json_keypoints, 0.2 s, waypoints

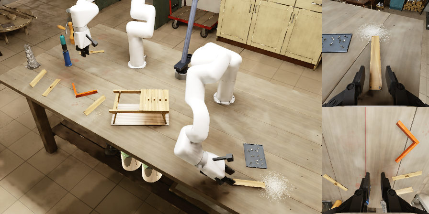R 370 -480 200, 0 0 -100, 100 7 0, 24. L 602 602 52, -37 74 -57, 89 45 0, 46. Camera 1419 793 1126, -63 -42 -65, -56 83 0
{"right": {"points": [370.0, -479.8, 320.1, 348.0, -481.8, 200.1, 392.0, -478.5, 200.1]}, "left": {"points": [646.7, 513.5, 120.0, 631.5, 616.5, 51.9, 572.8, 587.0, 52.0]}}

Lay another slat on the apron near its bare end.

{"right": {"points": [369.9, -479.9, 320.1, 347.9, -481.9, 200.1, 391.9, -478.7, 200.1]}, "left": {"points": [646.7, 513.5, 108.4, 630.5, 615.9, 40.3, 574.0, 587.6, 40.4]}}
